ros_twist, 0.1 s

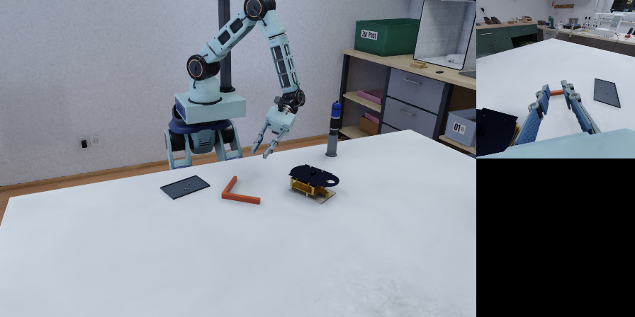R 526 48 145, 57 -72 -39, -68 -68 26, 30. Base. Camera 1581 -430 663, -85 32 -43, 35 93 -1

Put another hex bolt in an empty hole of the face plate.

twist: {linear: {x: -0.078, y: -0.190, z: 0.005}, angular: {x: 0.10, y: 0.55, z: -0.58}}
gripper: {position: 0.030}
cmd_vel: {linear: {x: 0.000, y: 0.000}, angular: {z: 0.00}}
